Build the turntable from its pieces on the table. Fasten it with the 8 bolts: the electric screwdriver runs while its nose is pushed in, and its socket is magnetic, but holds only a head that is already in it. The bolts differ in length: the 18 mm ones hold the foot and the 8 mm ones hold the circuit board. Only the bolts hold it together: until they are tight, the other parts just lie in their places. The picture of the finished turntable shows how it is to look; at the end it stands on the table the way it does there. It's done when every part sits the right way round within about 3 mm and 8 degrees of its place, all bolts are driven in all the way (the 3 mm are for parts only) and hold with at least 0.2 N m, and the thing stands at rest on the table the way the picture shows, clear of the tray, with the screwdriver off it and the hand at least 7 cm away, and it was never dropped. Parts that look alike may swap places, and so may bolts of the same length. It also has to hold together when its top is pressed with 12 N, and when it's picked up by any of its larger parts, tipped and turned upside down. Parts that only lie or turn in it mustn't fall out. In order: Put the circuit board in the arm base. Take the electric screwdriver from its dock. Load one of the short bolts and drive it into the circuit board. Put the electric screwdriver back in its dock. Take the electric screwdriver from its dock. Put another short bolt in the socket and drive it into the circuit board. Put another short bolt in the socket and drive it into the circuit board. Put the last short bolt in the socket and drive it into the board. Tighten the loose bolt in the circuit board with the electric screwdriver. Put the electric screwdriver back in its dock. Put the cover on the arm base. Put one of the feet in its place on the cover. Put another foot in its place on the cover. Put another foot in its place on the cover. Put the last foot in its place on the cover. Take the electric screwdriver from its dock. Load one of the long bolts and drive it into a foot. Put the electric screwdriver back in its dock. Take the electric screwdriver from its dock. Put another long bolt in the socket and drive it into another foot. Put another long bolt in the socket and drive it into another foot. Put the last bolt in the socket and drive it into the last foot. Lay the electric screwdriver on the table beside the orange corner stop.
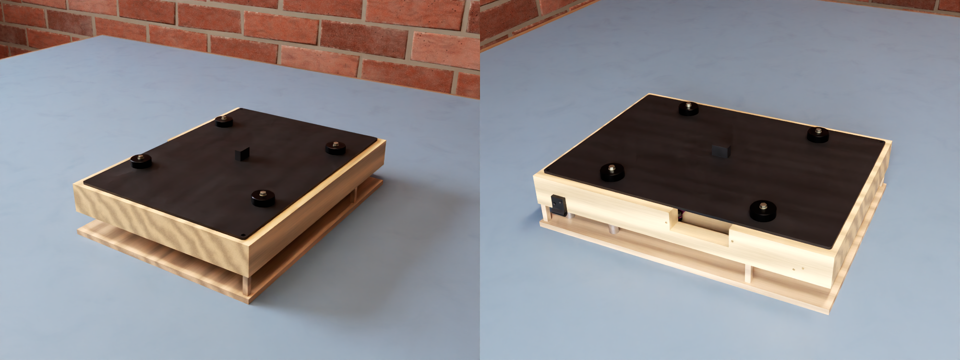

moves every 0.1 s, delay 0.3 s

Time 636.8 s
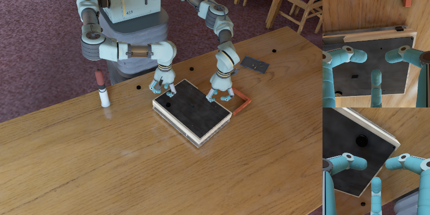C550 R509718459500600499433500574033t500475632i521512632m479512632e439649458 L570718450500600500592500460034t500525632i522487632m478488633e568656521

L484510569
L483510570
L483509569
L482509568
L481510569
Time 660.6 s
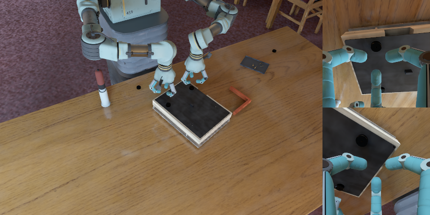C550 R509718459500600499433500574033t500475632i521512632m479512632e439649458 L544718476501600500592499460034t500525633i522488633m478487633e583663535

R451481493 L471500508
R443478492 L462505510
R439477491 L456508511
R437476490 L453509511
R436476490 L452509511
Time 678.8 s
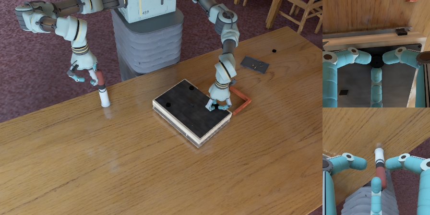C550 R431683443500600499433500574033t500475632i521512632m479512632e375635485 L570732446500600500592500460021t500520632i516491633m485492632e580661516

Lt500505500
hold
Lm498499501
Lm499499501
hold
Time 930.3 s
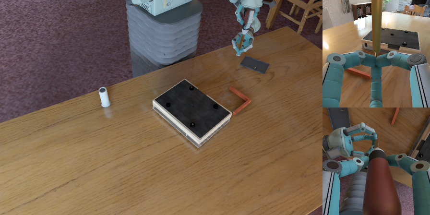C550 R602663514501600496411499454024t500479644i521515646m487505642e533609503 L603702512453511412421450536000t500508632i507497632m494496632e634697634

R498502500 Lt500495497i494503496m506503496
R498507500 Lm507504496
hold
hold
Li493503495
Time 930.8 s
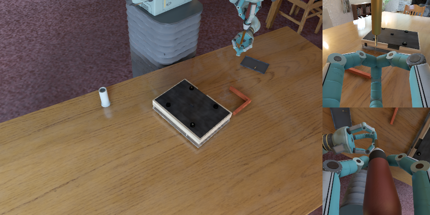C550 R603657515501600496411499454024t500479644i521515646m488506642e533606506 L603702512453511412421450536000t500507632i506497632m494496631e634697634

hold
R497493501
R497490500
R497488500
R497489501
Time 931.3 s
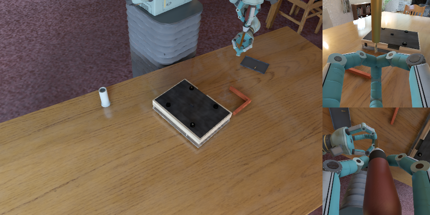C550 R603659514501600496411499454024t500479644i521515646m488506642e533607505 L603702512453511412421450536000t500506632i506497632m494496632e634697634

R498492501
hold
hold
hold
hold
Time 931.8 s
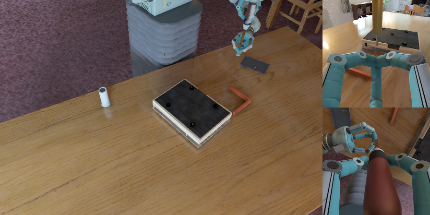C550 R602656514501600496411499454024t500479644i521515646m488506642e532605506 L603702512453511412421450536000t500506632i506497632m494496632e634697634

hold
Rm523490484
hold
hold
hold
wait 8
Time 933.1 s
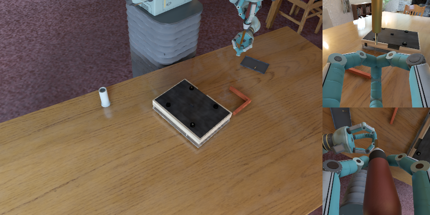C550 R602656514501600496411499454024t500479644i521515646m488505642e533605506 L603702512453511412421450536000t500506632i506497632m494496632e634697634

hold
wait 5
R497496500m522490484 L499499501502499501500t500496497i494502496m506503496
R496493500 L501500502504498503500t500495497i494503496m507504496
R493492497 L503501503508497506500t500496497i494502496m506503496
R489495494t499521488 L505503504512496509500t500500498i498500498m502501498
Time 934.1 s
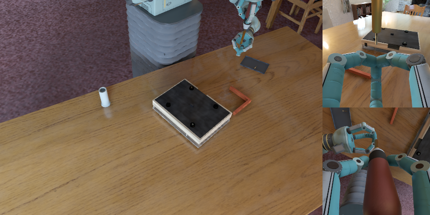C550 R602656514501600496411499454024t500479644i521515646m488505642e533605506 L603702512453511412421450536000t500506632i506497632m494496632e634697634

R484499490t499521488 L506504504516495511500t500505500i503497500m497498500
R480502487 L507505505518494512500t500506501i505496501m495497501
R477504484500499500500 L507505505519494513500i504497501
R474506483 L508505505520493514500
R471508482 L508505505520493514500t500501500
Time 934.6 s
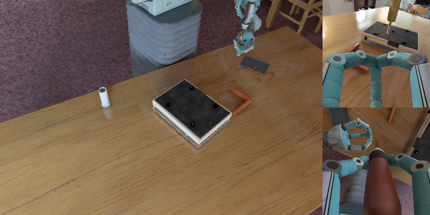C550 R599655512501600496411499454024t500479644i521515646m487505642e530604504 L606704513456519412425438524001t500509632i507496632m493496631e637692635

R470509482500499500500 L508505505520493514500
R469508481 L508506505520493514500
R469507481 L509506505520492514500
R469507480 L509506505520491514500
R469507480500499500500 L510505505520490513500
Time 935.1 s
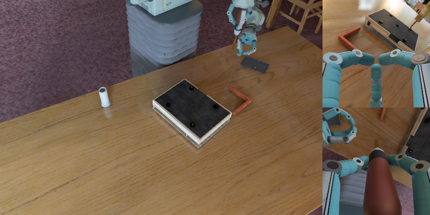C550 R589659505501600496412499453024t500479644i521515646m487505642e521605495 L610707515459534415438421498009t500513633i510494633m489494633e641682635

R469507480 L510505505519489513500
R469507480 L509506505519488512500
R469507480t499521489 L509507505519487512500
R469508480500499500500t499521489 L508506505518487511500
R468508479 L508506505518486511500
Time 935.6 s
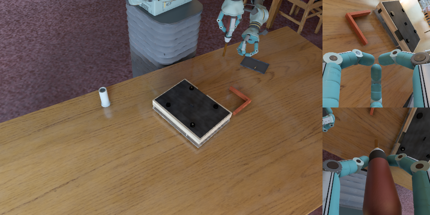C550 R578662497502600496412499452024t500479644i521515646m487505642e509607486 L614710517461549422456416469009t500513633i510494633m489493633e644676634

R468508480t499521488 L508506505518486511500
R468508480t499521488 L509506505518486511500
R468508481500499500500 L509505504518485510500
R469508481t499521489 L509505504518485510500
R469508481t499521489 L508505504518484509500
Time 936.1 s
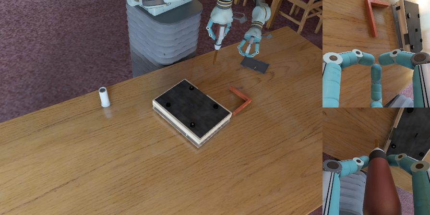C550 R566666488502600496413499451024t500479644i521515646m487505642e497609480 L618714519466562429479422442009t500513633i510494633m489493633e645672632

R469508481t499521489 L509506504517484509500
R469508480500499500500t499521488 L510506504517483508500
R469508480t499521488 L510506504516482508500
R470508480 L509506505516482507500
R470508480t499521489 L509506505516481506500
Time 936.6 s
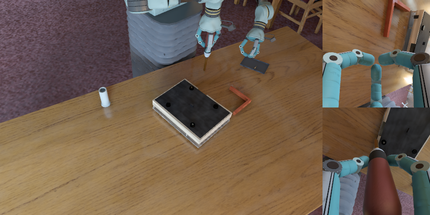C550 R553671480502600496413500450024t500479644i521515646m488505642e484612475 L623717521471574439503437422009t500513633i510494633m489493633e646669628

R470507480500499500500t499521489 L509506505516481505500e502491485
R470507481t499521489 L509506505515480505500
R470506481 L509506505515480505500
R469507481 L509506505515480505500
R469507480499499500500 L509507505515480505500
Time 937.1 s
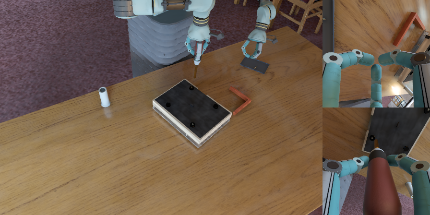C550 R542675472502600496414500449024t500479644i521515646m488505642e472616473 L627721523478584450530457415009t500513633i510494633m489493633e646667623

R469508480i470477478 L509506505514480504500
R471508480 L510507505514480503500
R472507481500499500500 L510506506514479502500
R473507482 L510506506513478502500
R474506483 L509506505513478501500
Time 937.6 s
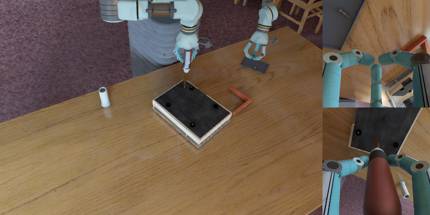C550 R530679463502600496414499448024t500479644i521515646m488505642e460619473 L632724525484591463556478420009t500513633i510494633m489493633e647665618

R476506484 L509506505512478500500
R478505485 L509506505512478499500
R480504487499499500500 L509506505511477498500
R482504488 L509507505511477498500
R484504490 L508507505511478498500
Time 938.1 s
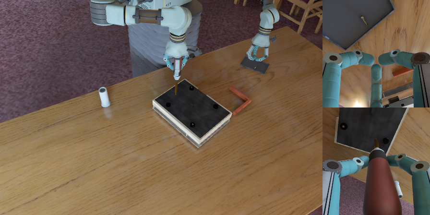C550 R519682456502600496415500448024t500479644i521515646m488505642e450623473 L636728527491597477578492438009t500513633i510494633m489493633e646663612

R487506492m522491485 L509506505511479499500
R490508495 L508505504510481499500
R494510497 L507504504509483499500
R497510500 L506504504507486499500
R499508501 L505503503506489499500
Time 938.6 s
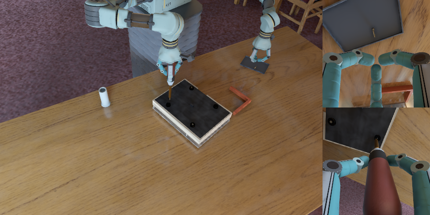C550 R513685451502600496415499447024t500479644i521515646m488505642e445625474 L640731529498600490593498464009t500513633i510494633m489493633e645662606

R499506502 L504503503504492499500
R500503502 L502501502503495499500
hold
hold
hold
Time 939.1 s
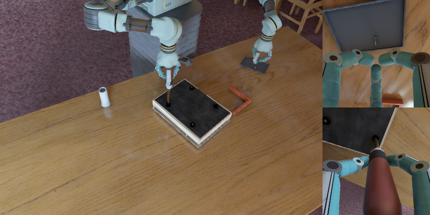C550 R511689450502600496415499447024t500479644i521515646m488505642e443627474 L643733530500600499598500480009t500513633i510494633m489493633e644662601

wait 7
L500499502
hold
hold
hold
hold
hold
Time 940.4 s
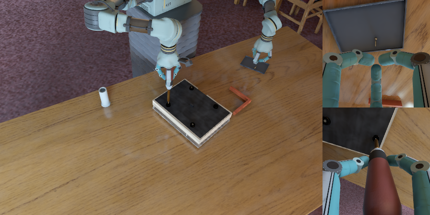C550 R512690450502600496415499447024t500479644i521515646m488505642e443628474 L643733531501600500598499482009t500513633i510494633m489493633e644662601

hold
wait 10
R500499502
R500501501500500501500
hold
R500500501
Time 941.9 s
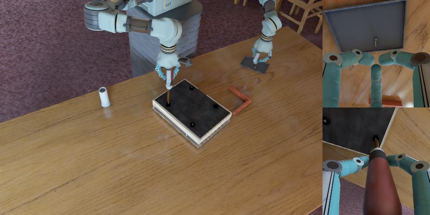C550 R512690450502600496415499447024t500479644i521515646m488505642e443628474 L643733531501600500598499482009t500513633i510494633m489493633e644662601

Rt499521488i470476477
R500498502t499521488
Rt499521488
Rt499521488
Rt499521488
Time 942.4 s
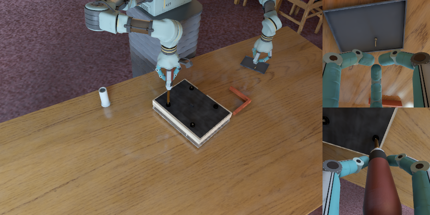C550 R512691450501600496415499447024t500479644i521515646m488505642e444628473 L643733531501600500598499482009t500513633i510494633m489493633e644662601

Rt499521488
Rt499521488
Rt499521488
Rt499521488
Rt499521488
Rt499521488
Rt499521488
Rt499521488
Rt499521488
Rt499521488
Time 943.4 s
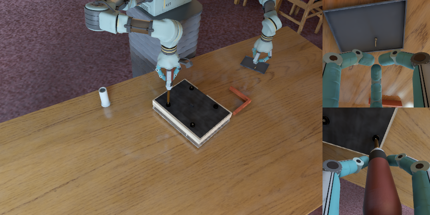C550 R512691450501600496415499447024t500479644i521515646m488505642e444628473 L643733531501600500598499482009t500513633i510494633m489493633e644662601

Rt499521488
R500498501t499521488
Rt499521488
Rt499521488
R500497501t499521488
Rt499521488
Rt499521488
Rt499521488
Rt499521488
Rt499521488
Rt499521488
Rt499521488
Rt499521488
Rt499521488
Rt499521488
Rt499521488
Rt499521488
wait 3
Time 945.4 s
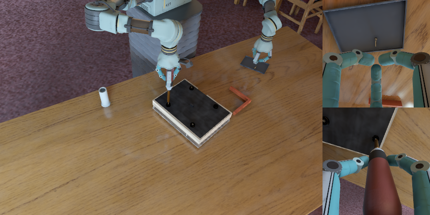C550 R512691450501600496415499447024t500479644i521515646m488505642e444628473 L643733531501600500598499482009t500513633i510494633m489493633e644662601

hold
hold
R501497502
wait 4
R499498501
hold
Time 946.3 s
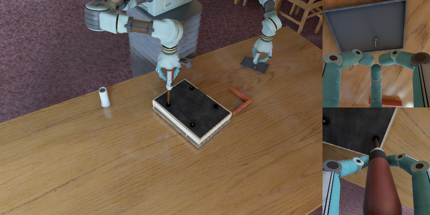C550 R512691450501600496415499447024t500479644i521515646m488505642e444628473 L643733531501600500598499482009t500513633i510494633m489493633e644662601

hold
hold
hold
hold
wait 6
R500498502
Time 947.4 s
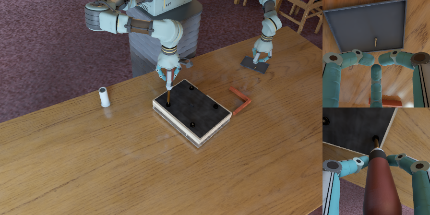C550 R512691450501600496415499447024t500479644i521515646m488505642e444628473 L643733531501600500598499482009t500513633i510494633m489493633e644662601

R499500502
R499501502
R499502502
R499502502
R499502502
R499501502
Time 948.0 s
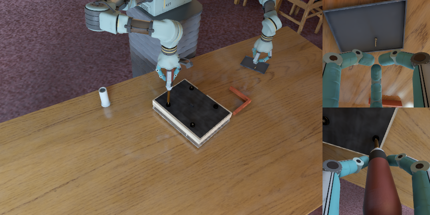C550 R512692450501600496415499447024t500479644i521515646m488505642e444628473 L643733531501600500598499482009t500513633i510494633m489493633e644662601

R499501502
R499501502
R500502502
R500501502
R500500502
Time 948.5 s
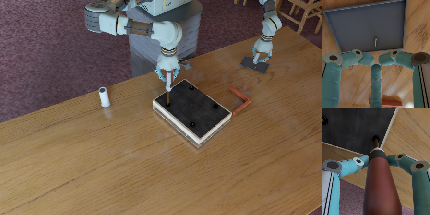C550 R512693450501600496415499447024t500479644i521515646m488505642e444629473 L643733531501600500598499482009t500513633i510494633m489493633e644662601

hold
hold
hold
hold
hold
hold
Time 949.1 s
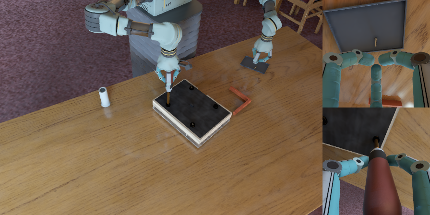C550 R512694451501600496415499447024t500479644i521515646m488505642e444630473 L643733531501600500598499482009t500513633i510494633m489493633e644662601

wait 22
R500500502
R500503502
R500506502
R499508501m521491486
R499508501
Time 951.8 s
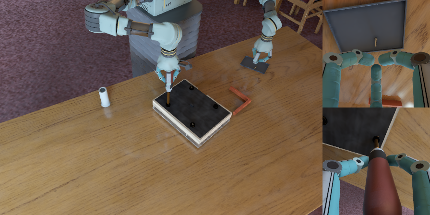C550 R512694451501600496415499447024t500479644i521515646m488505642e444630473 L643733531501600500598499482009t500513633i510494633m489493633e644662601

R499508501501500500500t499521489
R499508501
R499509501
R498510500
R498510500i469479479m522489485
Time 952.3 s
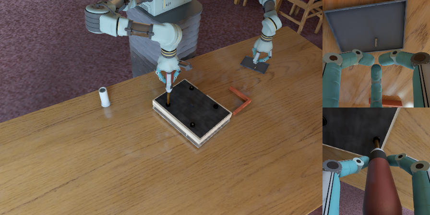C550 R512696451501600495415499447024t500480644i521515646m488505642e444631473 L643733531501600500598499482009t500513633i510494633m489493633e644662601

R498511500
hold
hold
hold
R497511501
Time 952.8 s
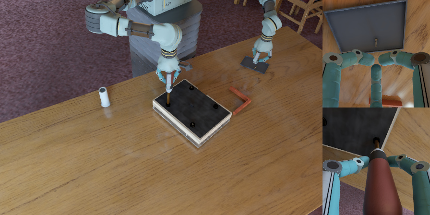C550 R512696451501600495415499447024t500480644i520516645m487505642e444631473 L643733531501600500598499482009t500513633i510494633m489493633e644662601

hold
R497511501
hold
R497512501
hold
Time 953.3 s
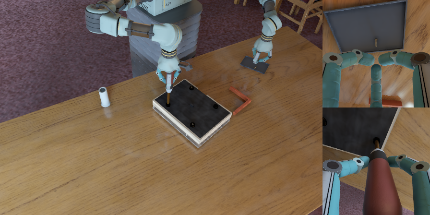C550 R512696451501600495415499447024t500480644i520516645m487505642e444631473 L643733531501600500598499482009t500513633i510494633m489493633e644662601

hold
hold
hold
hold
hold
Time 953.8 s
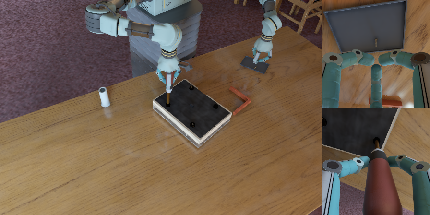C550 R512696451502600495415499447024t500480644i520516645m487505642e444631473 L643733531501600500598499482009t500513633i510494633m489493633e644662601

hold
hold
hold
R498512501
hold
